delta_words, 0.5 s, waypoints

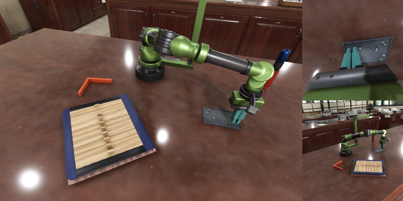R 351 477 440, 0 100 0, -98 0 18, 6. Camera 508, 2 66 75, 100 -2 0

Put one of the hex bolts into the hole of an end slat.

R left 67 up 71 near 26 tipnear 14 cw 8 tipleft 4 close 6
